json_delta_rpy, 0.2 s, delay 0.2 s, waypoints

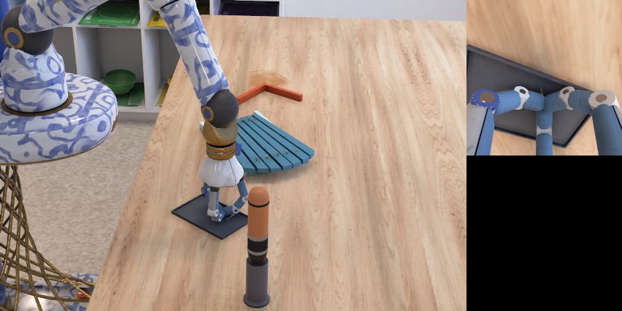R 499 -197 2, 1 0 -100, 70 -71 0, 0, tips 0 -7 132, 6 4 130, -7 4 131. Base. Camera 632 -1567 903, -7 87 -48, 100 8 0

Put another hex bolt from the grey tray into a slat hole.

{"arm": {"position": {"x": 0.3, "y": 2.0, "z": 26.3}, "rotation": {"roll": -0.1, "pitch": 0.4, "yaw": 0.0}, "thumb": {"thumb_x": 0.0, "thumb_y": 2.3, "thumb_z": -1.0}, "index": {"index_x": 0.1, "index_y": -1.0, "index_z": 0.8}, "middle": {"middle_x": 2.8, "middle_y": -1.1, "middle_z": -0.9}}, "base": {"forward": -0.1, "left": 0.1, "turn_left": 0.0}}
